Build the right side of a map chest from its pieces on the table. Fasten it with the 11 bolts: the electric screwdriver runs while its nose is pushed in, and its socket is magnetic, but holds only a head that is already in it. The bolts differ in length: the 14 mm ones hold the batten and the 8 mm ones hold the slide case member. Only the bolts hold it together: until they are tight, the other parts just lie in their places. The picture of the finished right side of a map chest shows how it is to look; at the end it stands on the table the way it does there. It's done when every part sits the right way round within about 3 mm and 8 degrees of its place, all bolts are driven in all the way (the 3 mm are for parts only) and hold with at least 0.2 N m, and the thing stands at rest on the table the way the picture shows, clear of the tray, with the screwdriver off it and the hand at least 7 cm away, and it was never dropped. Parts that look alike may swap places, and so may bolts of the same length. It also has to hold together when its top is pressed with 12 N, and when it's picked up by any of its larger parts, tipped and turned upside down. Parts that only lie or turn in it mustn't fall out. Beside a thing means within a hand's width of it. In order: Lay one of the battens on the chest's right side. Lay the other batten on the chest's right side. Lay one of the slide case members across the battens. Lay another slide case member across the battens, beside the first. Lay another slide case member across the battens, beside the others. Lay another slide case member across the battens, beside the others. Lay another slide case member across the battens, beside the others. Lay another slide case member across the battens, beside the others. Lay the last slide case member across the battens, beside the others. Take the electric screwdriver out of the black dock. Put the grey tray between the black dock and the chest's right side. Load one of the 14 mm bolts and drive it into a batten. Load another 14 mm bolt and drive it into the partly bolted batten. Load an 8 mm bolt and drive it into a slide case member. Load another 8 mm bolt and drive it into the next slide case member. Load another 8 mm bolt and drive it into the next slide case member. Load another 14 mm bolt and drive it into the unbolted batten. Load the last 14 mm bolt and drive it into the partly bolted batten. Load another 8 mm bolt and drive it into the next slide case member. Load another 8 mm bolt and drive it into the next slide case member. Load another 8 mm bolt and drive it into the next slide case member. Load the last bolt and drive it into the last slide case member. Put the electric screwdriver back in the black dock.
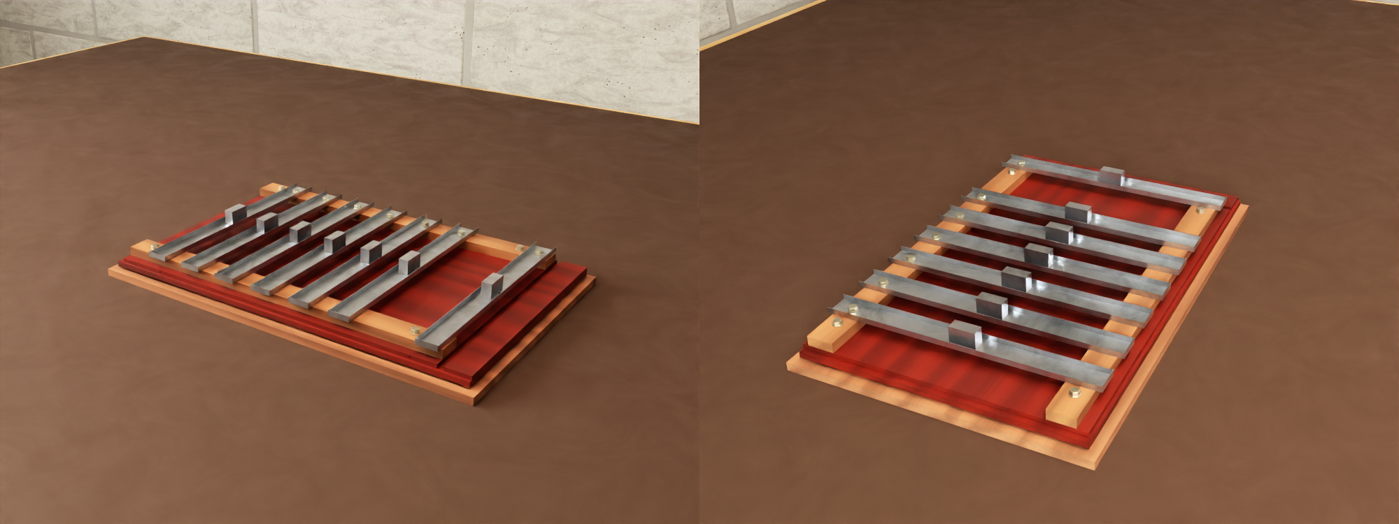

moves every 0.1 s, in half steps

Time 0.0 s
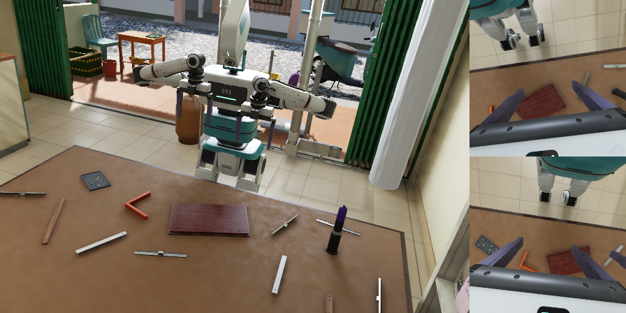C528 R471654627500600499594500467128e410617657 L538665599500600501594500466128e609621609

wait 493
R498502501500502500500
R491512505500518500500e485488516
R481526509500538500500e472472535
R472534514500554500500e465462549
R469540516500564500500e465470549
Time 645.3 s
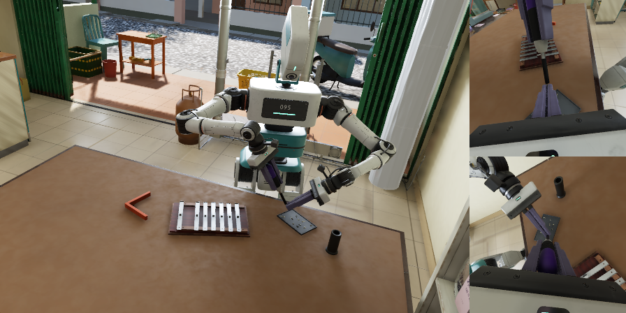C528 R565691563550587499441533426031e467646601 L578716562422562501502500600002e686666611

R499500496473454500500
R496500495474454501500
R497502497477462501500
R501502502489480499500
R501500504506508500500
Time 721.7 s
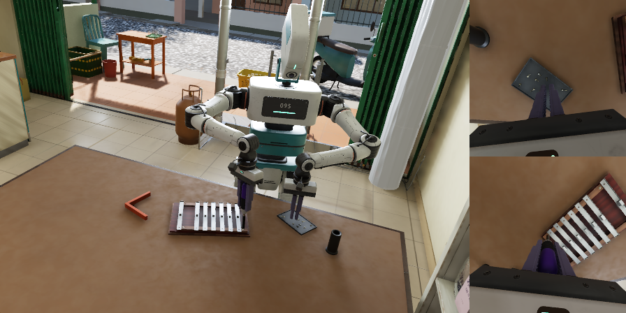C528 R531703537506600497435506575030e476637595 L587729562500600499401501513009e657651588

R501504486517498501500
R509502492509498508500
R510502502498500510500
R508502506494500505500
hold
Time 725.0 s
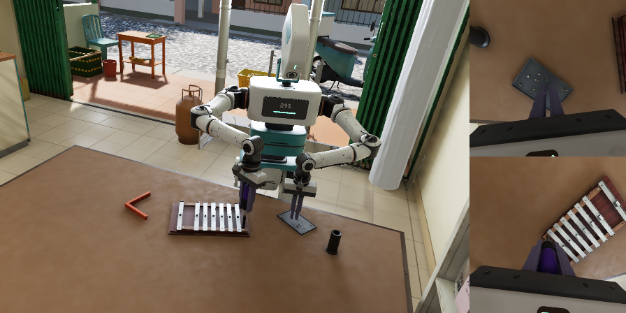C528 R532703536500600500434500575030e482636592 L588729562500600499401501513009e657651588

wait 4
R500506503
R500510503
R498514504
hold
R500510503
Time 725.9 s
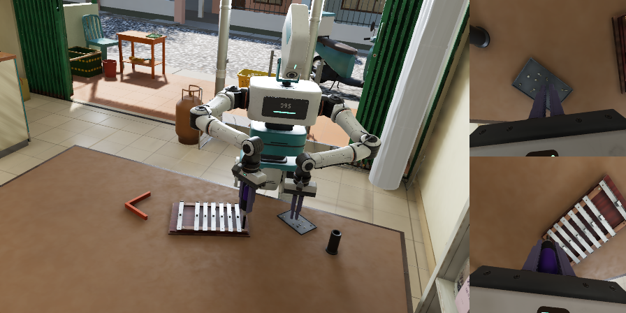C528 R532704536501600499434501575030e481636593 L588729562500600499401501513009e657651588

hold
R501510504
hold
R500510506
hold
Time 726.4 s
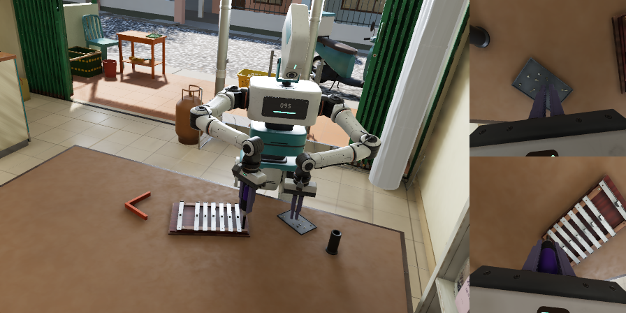C528 R532704536500600499434501575030e481637593 L588729562500600499401501513009e657651588

hold
hold
hold
hold
hold
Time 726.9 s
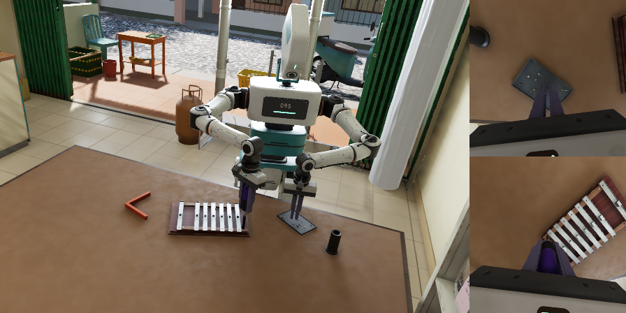C528 R532704536500600499434501575030e481637593 L588729562500600499401501513009e657651588

R500510506
hold
hold
hold
hold
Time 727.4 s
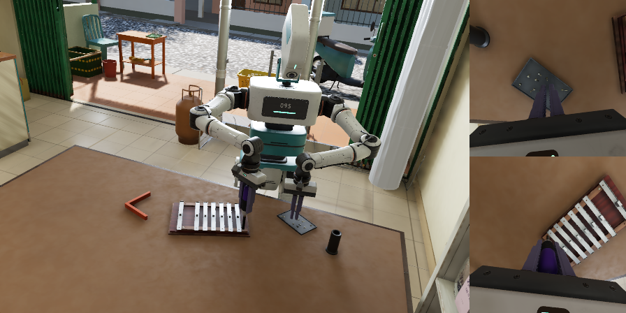C528 R532704536500600498434501575030e481637593 L588729562500600499401501513009e657651588

hold
R501510504
R501508504
R501500504
R500494503
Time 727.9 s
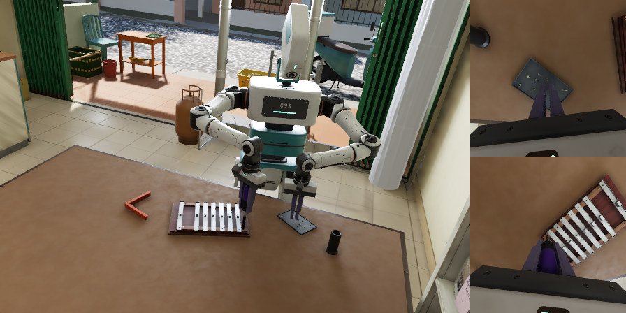C528 R532704536500600499434501575030e481636593 L588729562500600499401501513009e657651588

hold
hold
hold
hold
hold
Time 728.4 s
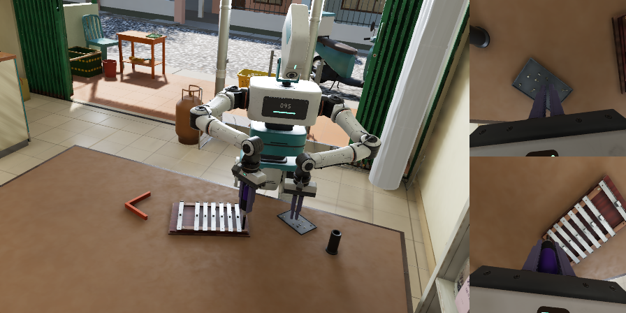C528 R532704536500600499434501575030e481636593 L588729562500600499401501513009e657651588

hold
hold
hold
hold
hold
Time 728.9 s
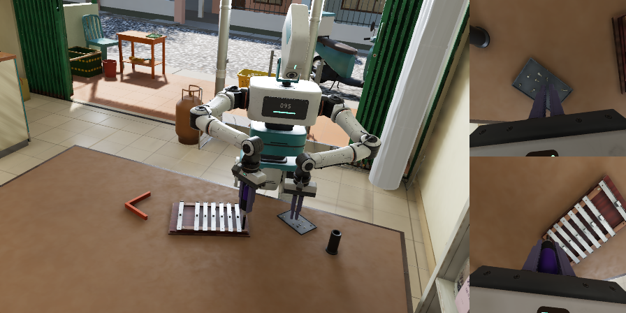C528 R532704536500600499434501575030e481636593 L588729562500600499401501513009e657651588

hold
hold
hold
R501504504
R501508504
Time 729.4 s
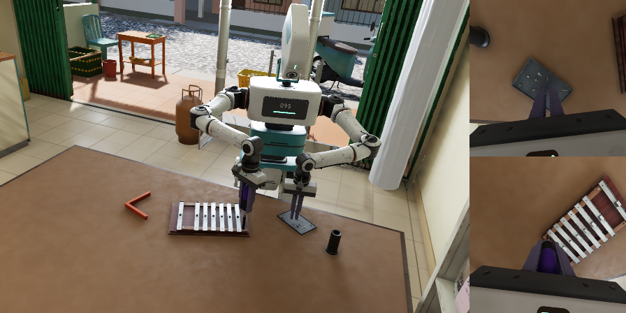C528 R532704536500600499434501575030e481636593 L588729562500600499401501513009e657651588

R501512504
R500514506
hold
hold
R501510504
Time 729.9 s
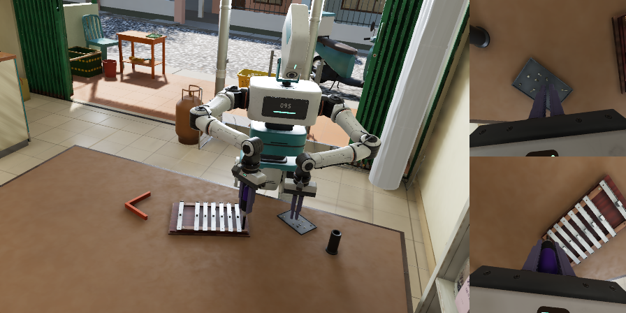C528 R532704536500600499434501575030e481637593 L588729562500600499401501513009e657651588

hold
hold
hold
hold
R500510506
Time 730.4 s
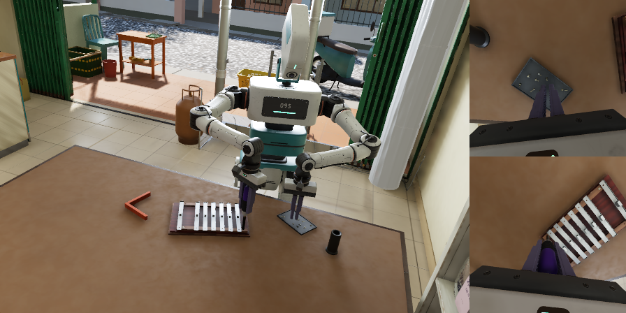C528 R532705536500600499434501575030e481637593 L588729562500600499401501513009e657651588

hold
hold
R501510504
hold
hold
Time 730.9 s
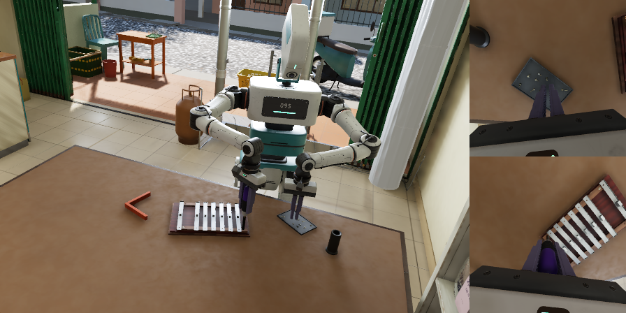C528 R532705536500600499434501575030e481637593 L588729562500600499401501513009e657651588

R500510506
hold
hold
hold
R501510504
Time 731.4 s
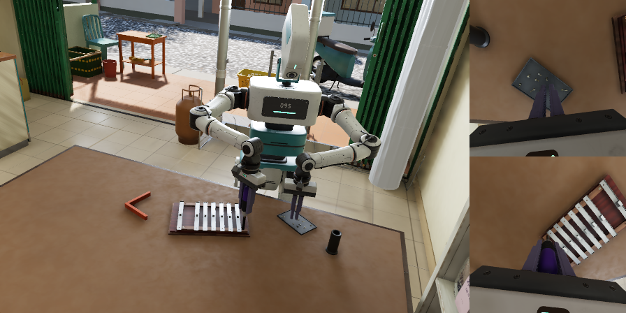C528 R532705536500600499434501575030e481637593 L588729562500600499401501513009e657651588

hold
hold
hold
hold
hold
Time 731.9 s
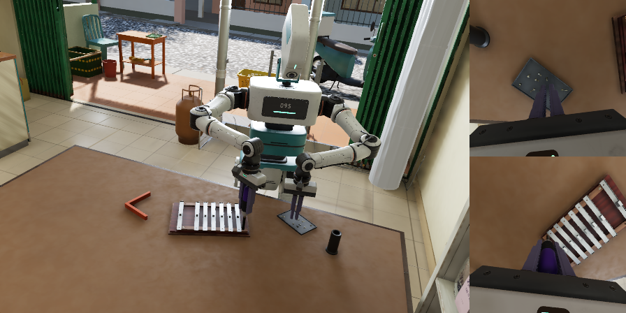C528 R532705536500600499434501575030e481637593 L588729562500600499401501513009e657651588

hold
hold
hold
hold
R500510506
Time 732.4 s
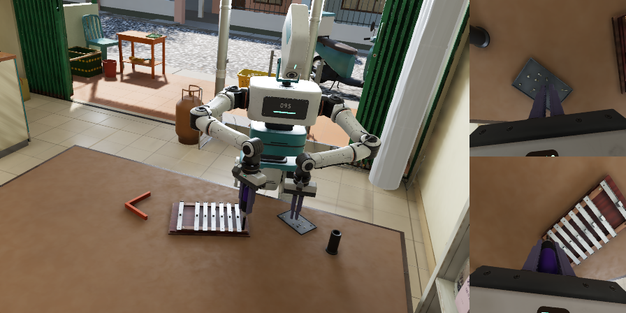C528 R532705536500600499433501575030e481637593 L588729562500600499401501513009e657651588

hold
hold
hold
R501506504
R500500500
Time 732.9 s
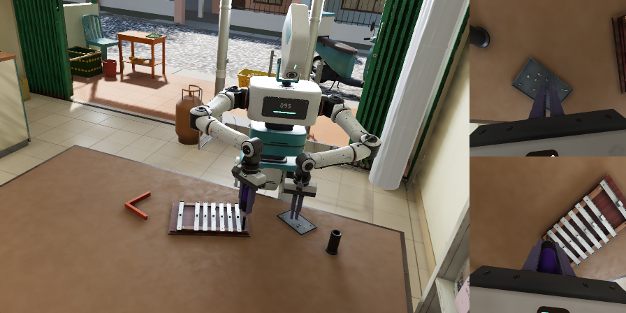C528 R532705536500600499434501575030e481637593 L588729562500600499401501513009e657651588

R500496497
R500496497
R500496503496500501500
R499496517482500500500
R497496527469500498500
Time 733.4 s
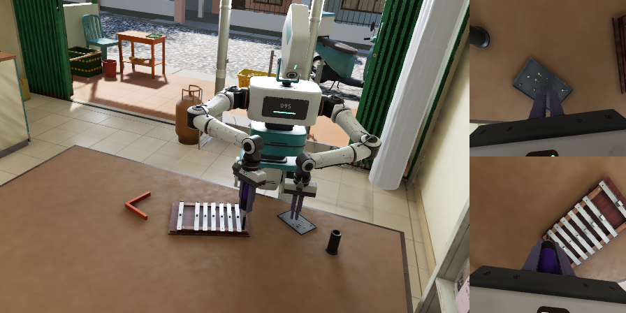C528 R532704538500599490434508575030e478637594 L588729562500600500401500513009e657651588

R497498530465500496500e433494539
R497500527466500498500
R500502527469500501500
R501500523475500498500
R500492516487500498500
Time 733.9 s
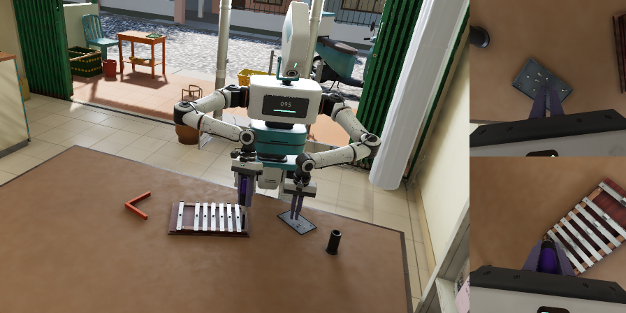C528 R532705545502592461434531569030e463637604 L588729562500600500401501513009e657650589

R501484507
R500478506
R500470506
R501460504
R501458502
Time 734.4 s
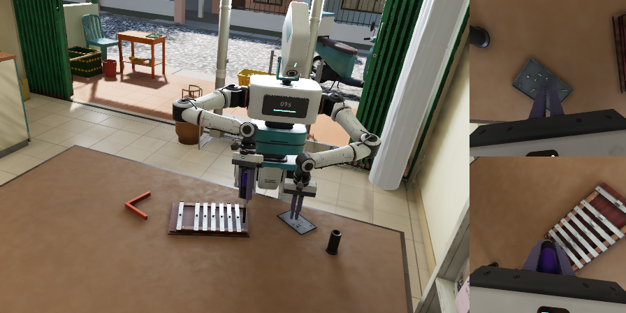C528 R532697546502592461435531569030e462635605 L588729562500600499401501513009e657650589

R500476500
hold
R500498500498500501500
hold
hold
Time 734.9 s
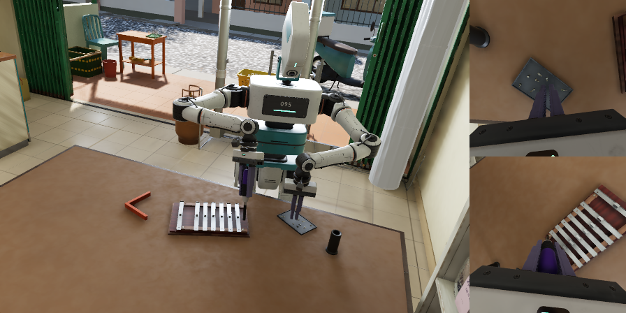C528 R532695546502592461434531569030e462634605 L588729562500600499401501513009e657650589

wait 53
L499502498
L499504493
L498508489
L498512491
L499514496
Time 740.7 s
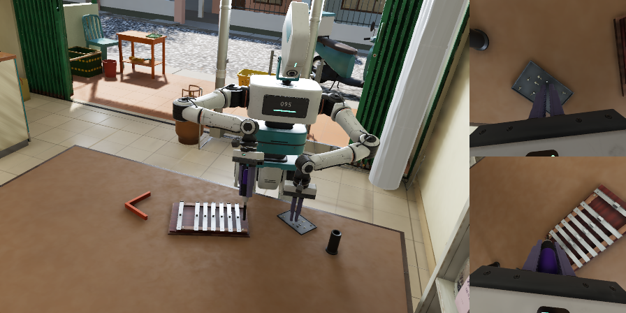C528 R532695546502592461434531569030e462634605 L587731560500600500401501513009e655651588

L500514497
L500514497
hold
hold
L500500500500500500497
hold
